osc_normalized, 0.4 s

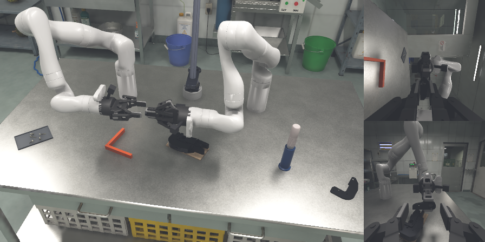R 441 -155 220, 0 100 0, 100 0 1, 62. L 450 -99 216, 0 -100 1, 0 1 100, 16. Camera 1390 158 978, -76 -12 -64, -15 99 0

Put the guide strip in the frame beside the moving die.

[0.004, 0.060, 0.003, -0.003, 0.013, 0.004, -0.46, 0.000, 0.000, 0.000, 0.000, 0.000, 0.000, 0.99]
